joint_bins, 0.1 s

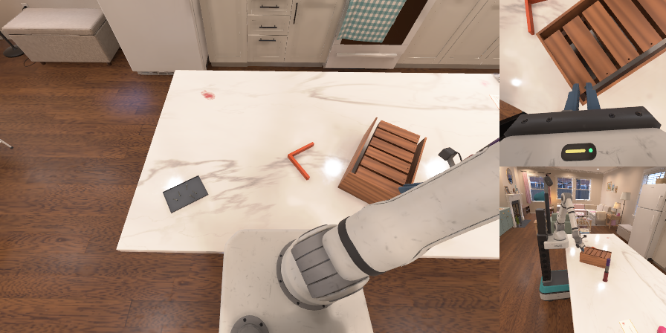R joints 69 28 124 42 43 -130, 298 -342 142, 39 26 -89, 45 -89 -6, 12. Torso joints 502. Base. Head 0 58. Camera -8 150 759, 53 0 -85, 0 -100 0

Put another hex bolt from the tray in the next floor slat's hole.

119 123 131 118 127 133 28 128 128 128 128 128 128
